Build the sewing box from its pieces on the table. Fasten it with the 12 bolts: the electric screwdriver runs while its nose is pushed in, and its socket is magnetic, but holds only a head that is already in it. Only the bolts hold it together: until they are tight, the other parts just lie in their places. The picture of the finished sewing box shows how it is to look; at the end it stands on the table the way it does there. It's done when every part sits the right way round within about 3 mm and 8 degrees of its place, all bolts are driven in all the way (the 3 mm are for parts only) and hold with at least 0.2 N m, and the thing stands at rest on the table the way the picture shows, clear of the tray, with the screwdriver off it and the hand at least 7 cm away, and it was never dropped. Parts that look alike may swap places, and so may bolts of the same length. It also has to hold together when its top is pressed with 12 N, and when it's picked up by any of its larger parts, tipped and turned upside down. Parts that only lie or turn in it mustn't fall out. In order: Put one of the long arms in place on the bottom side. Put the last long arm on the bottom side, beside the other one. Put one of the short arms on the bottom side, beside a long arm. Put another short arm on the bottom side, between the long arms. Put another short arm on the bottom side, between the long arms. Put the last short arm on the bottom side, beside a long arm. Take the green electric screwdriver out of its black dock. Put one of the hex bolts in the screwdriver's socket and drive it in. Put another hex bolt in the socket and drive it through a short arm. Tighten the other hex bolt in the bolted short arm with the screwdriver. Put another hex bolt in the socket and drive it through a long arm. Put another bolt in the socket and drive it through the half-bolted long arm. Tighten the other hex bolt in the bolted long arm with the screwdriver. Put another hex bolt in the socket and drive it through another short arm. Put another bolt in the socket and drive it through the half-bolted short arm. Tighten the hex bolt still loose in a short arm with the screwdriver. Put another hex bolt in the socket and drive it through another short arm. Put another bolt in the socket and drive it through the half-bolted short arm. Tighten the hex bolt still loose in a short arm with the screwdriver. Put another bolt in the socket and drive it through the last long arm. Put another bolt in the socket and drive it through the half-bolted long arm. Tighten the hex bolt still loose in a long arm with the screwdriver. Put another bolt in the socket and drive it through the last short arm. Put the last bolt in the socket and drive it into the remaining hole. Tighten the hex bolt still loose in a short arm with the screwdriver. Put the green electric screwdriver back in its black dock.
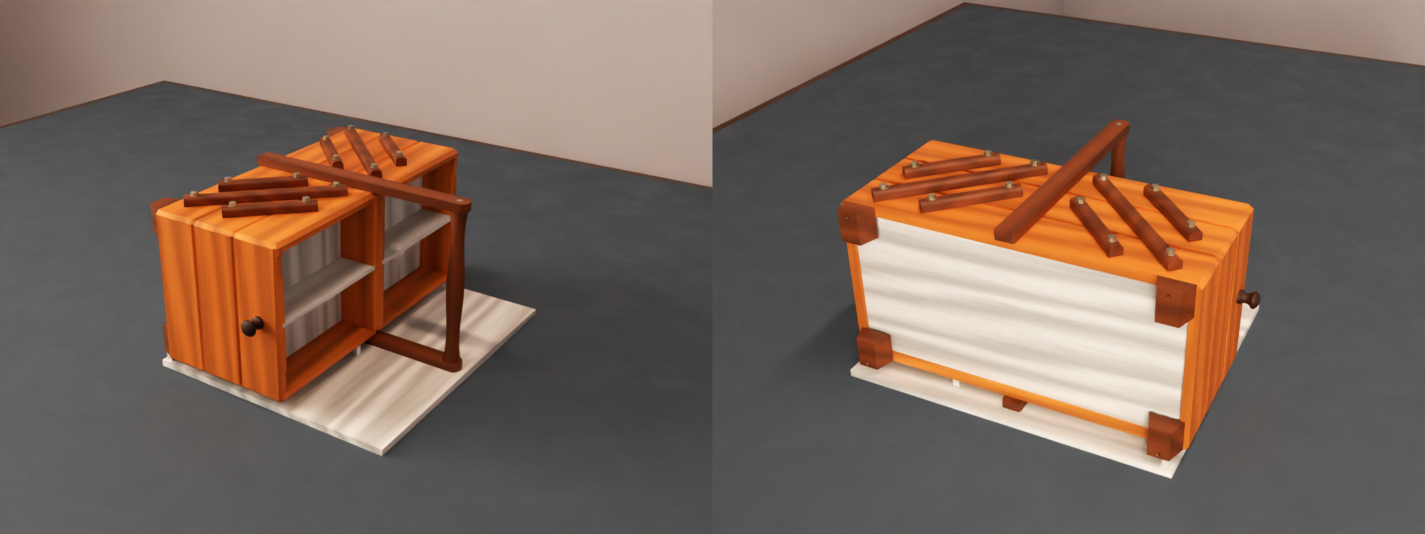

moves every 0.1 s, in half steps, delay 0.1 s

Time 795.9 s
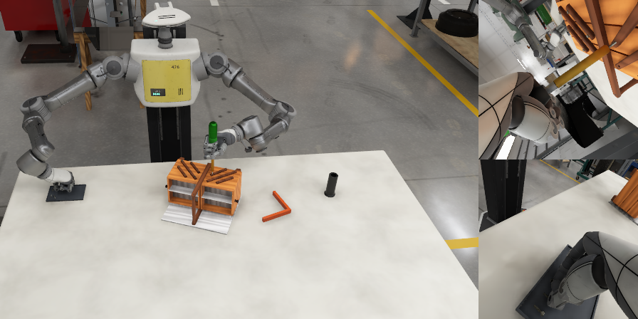C536 R331830630486598517595509529000t519545622i520557623m507547574r489545566e291768693 L483756599469513406595493468000t523435615i522458571m506460572r489461564e561772711

L498502504
L498502502
L498502502
L500500500
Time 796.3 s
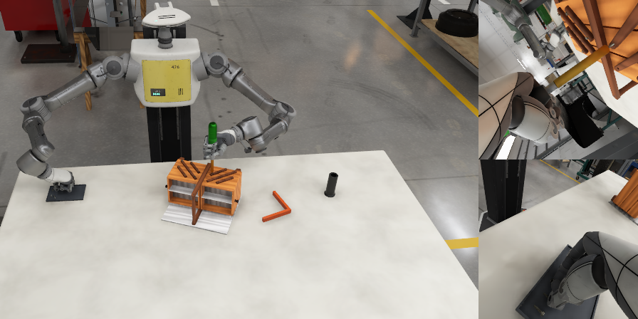C536 R331830630486598517595509529000t519545622i520557623m507547574r489545566e291768693 L483757599469513406595493468000t523435615i522458571m506460572r489461564e561773711

Lr500492494
L502498502
Rm500500501 L504498504m501490492
L502496506
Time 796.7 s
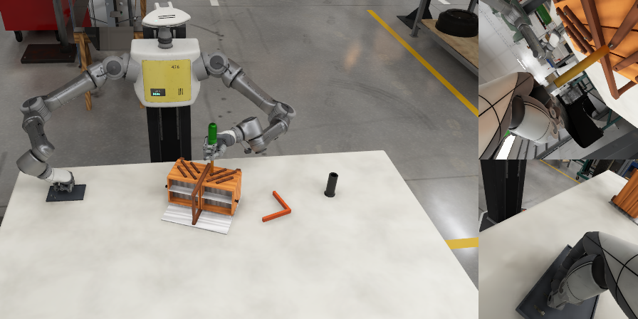C536 R331830630486598517595509529000t519545622i520557623m507547574r489545566e291768693 L483757599469513406595493468000t523435615i522458571m506460572r490461565e561773711

L498498506r499491493
L496498502m500490492
L496498498r499492494
L500498496
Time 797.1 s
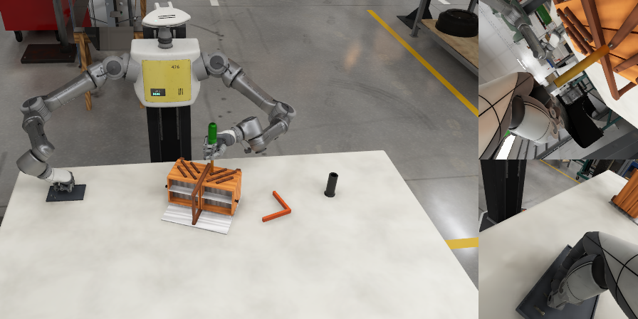C536 R331830630486598517595509529000t519545622i520557623m507547575r489545566e291768693 L483757599469513406595493468000t523435615i522458571m506460572r490461565e561773711

L504498498
L506498502
L504498506
L500498506
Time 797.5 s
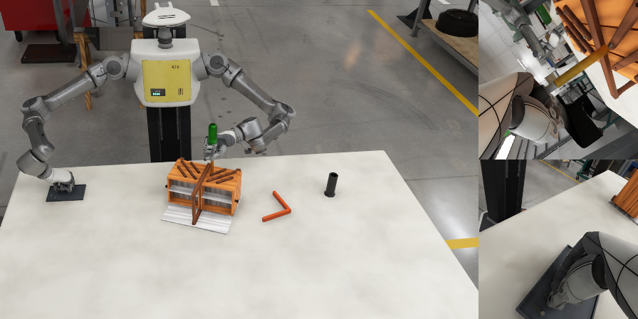C536 R331830630486598517595509529000t519545622i520557623m507547575r489545566e291768693 L483757599469513406595493468000t523435615i522458571m506460572r490461565e561773711

L496498504m499490492
hold
Lr498493493
Rt500502500
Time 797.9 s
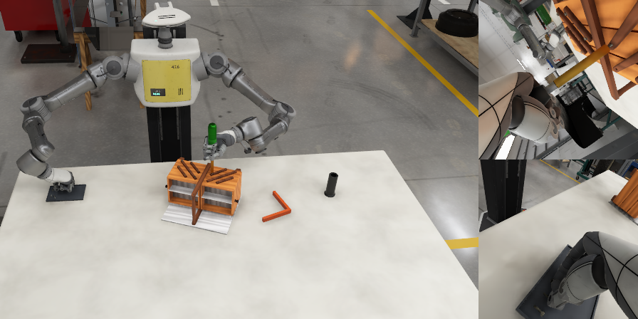C536 R331830630486598517595509529000t519545622i520557623m507547575r489545566e291768693 L483757599469513406595493468000t523435615i522458571m506460572r490461565e561773711

hold
Lm500490492
L500498502
Lr500492493
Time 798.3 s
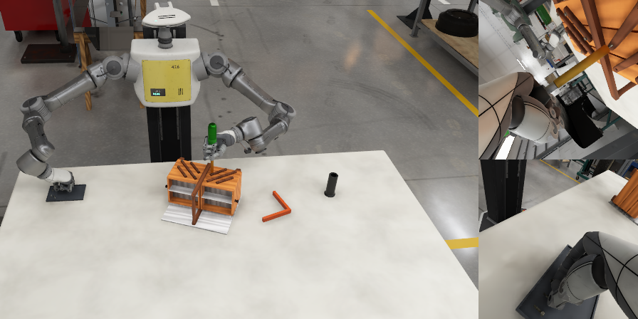C536 R331830630486598517595509529000t519545622i520557623m507547575r489545566e291768693 L483757599469513406595493468000t523435615i522458571m506460572r490461564e561773711

L500500502
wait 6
Lm501490492
hold
L502496504
L504494504r499492494
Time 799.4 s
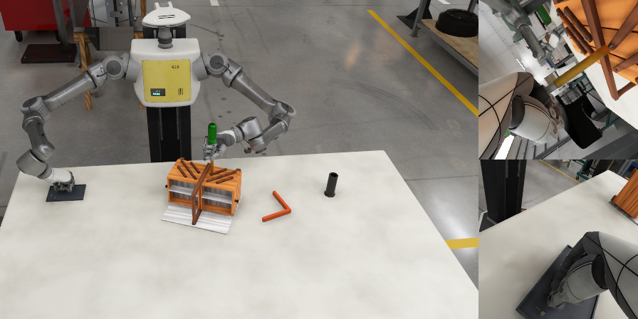C536 R331830630486598517595509529000t519545622i520557623m507547575r489545566e291768693 L483757599469514406595493468000t523435615i522458571m506460572r490461564e561772711

Lm500490492
L500496502
L500498504
hold
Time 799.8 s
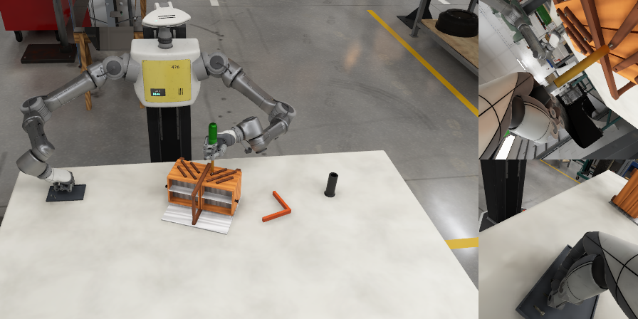C536 R331830630486598517595509529000t519545622i520557623m507547575r489545566e291768693 L483757599469513406595493468000t523435615i522458571m506460572r490461565e561773712

L500498504
L496498504
L496498500
L500498496
